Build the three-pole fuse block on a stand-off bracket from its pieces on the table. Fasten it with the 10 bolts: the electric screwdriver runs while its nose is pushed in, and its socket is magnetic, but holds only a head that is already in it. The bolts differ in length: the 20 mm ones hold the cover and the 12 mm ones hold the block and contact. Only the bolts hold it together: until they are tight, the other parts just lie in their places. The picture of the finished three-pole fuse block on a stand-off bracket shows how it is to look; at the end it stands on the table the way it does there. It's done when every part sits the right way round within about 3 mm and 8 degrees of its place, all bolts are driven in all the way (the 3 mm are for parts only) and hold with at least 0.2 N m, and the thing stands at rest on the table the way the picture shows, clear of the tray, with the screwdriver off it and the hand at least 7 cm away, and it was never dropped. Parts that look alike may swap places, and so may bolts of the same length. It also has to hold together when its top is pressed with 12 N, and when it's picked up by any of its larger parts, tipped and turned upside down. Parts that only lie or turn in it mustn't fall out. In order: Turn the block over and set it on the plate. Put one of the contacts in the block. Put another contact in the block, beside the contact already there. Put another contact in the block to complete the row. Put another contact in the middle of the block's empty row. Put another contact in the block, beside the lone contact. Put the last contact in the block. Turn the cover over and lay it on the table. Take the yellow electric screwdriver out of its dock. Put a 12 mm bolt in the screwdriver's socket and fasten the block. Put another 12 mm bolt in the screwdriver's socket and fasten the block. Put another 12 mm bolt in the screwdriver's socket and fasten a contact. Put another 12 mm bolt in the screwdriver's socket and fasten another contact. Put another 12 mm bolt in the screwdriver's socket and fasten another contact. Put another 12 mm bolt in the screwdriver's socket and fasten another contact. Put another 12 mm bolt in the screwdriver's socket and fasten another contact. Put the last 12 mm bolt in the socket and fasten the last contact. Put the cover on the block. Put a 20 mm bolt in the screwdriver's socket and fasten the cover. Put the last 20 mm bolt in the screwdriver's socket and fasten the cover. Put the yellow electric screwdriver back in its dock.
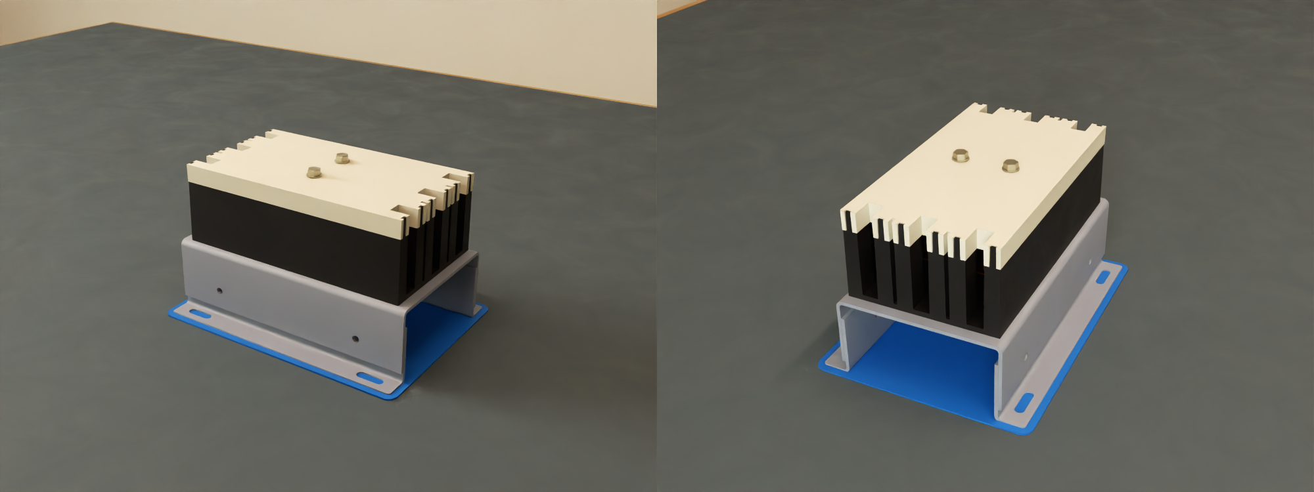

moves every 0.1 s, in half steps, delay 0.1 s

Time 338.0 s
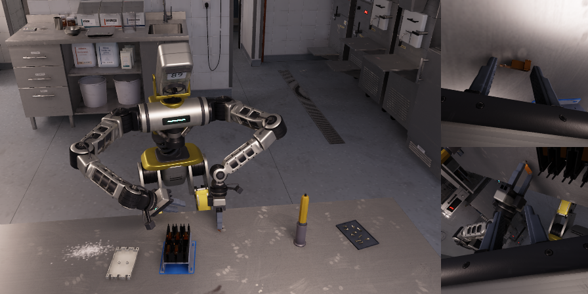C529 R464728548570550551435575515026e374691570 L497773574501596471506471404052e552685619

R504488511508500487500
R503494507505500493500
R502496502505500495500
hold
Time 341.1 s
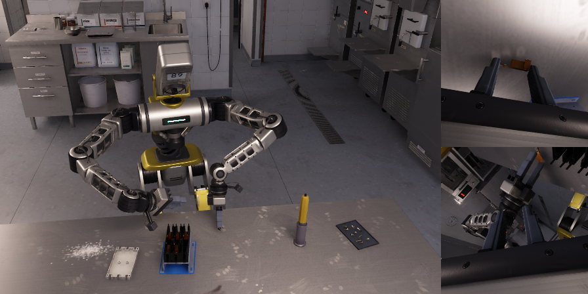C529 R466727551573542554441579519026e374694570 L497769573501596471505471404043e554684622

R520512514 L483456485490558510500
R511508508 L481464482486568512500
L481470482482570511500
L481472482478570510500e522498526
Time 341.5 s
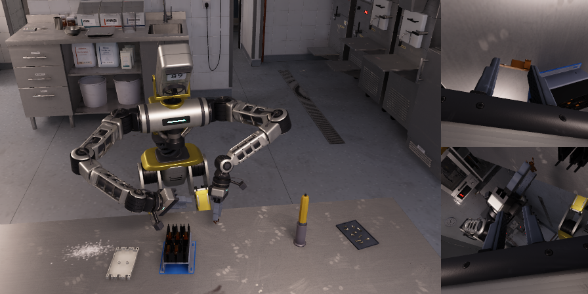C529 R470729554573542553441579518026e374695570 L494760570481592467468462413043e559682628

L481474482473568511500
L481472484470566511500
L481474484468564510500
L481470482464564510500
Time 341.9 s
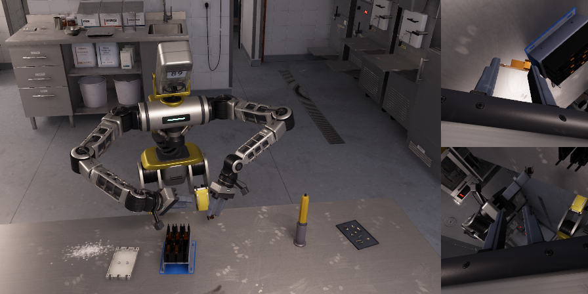C529 R470729554573542553441579518026e375694570 L490754567457583464436444447043e563684633

L483470485460562509500
L483470485456560508500
L483470485453556510500
L483470485449554511500
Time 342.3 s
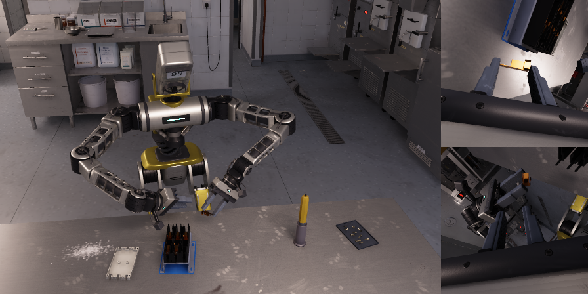C529 R470729554573542553441579518026e375694570 L486748563438571465427432491043e565690636

L484470485447552511500
L484472485447546511500
L484474487449540511500
L488476490453534510500
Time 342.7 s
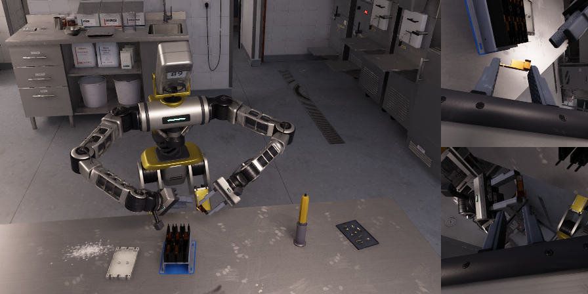C529 R470729554573542553441579518026e375694570 L483741560421552469439433542043e565703638

L491480492460526509500
L493484495466518506500
L495488495475512505500
hold
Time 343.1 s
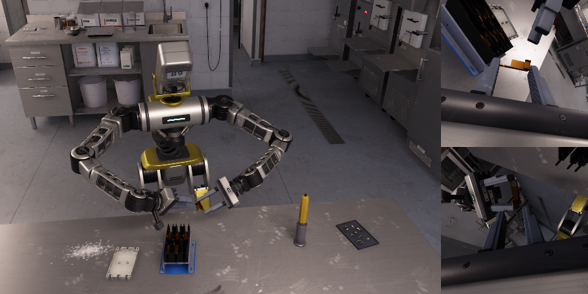C529 R470729554573542553441579518026e375694570 L481737558411537472455448573043e562712638

hold
L500500500500502500500
hold
L500500500500500500500
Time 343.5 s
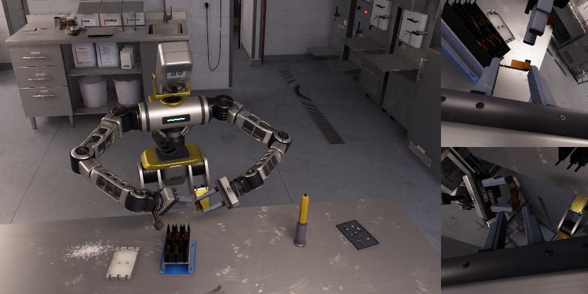C529 R470729554573542553441579518026e375694570 L481736558410535473458450576043e561713638

hold
hold
hold
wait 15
R505504505500498500500
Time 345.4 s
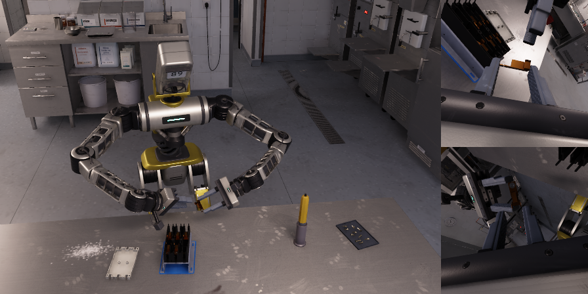C529 R470729554573542553441579518026e375694570 L481736558410535473457450575043e561713638

R518512513
R527518519500498502500
R525518519
R519514516
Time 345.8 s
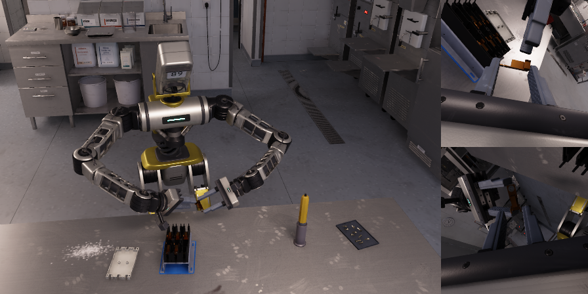C529 R474732557572543554440578517026e377695569 L481736558410535473457450575043e561713638

R512508510
R507504507
R505504505
R504504503
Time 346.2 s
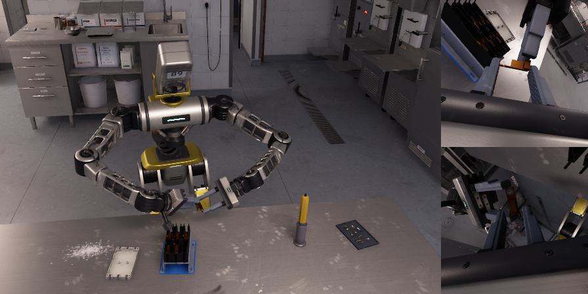C529 R476734559572543554440578517026e378696569 L481736558410535473457450575043e561713638

R502502502
hold
hold
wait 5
R500500500500498500493
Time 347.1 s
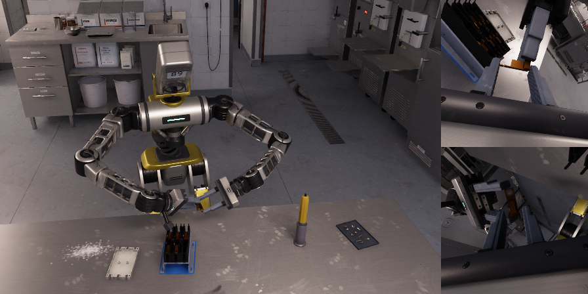C529 R476734559572543554440578517026e378696569 L481736558410535473457450575043e561713638

hold
R500500500500500500493
hold
hold
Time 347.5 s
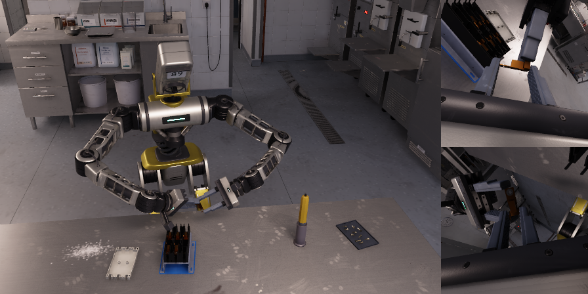C529 R476734559572543555440578517017e378696569 L481736558410535473457450575043e561713638

hold
R500500500498500500493
hold
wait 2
L500500500500500500516
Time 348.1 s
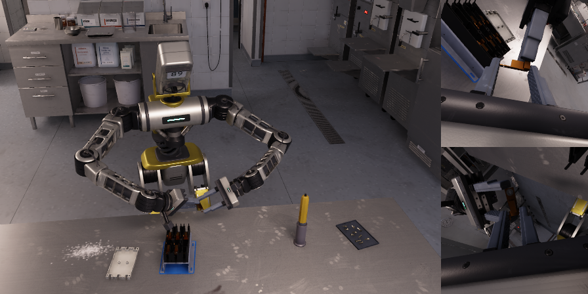C529 R476734559572543554440579517017e378696569 L481736558410535473457450576043e561713638

hold
hold
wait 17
R499500496500500502500 L502498500
R488498479495502507500 L515494505
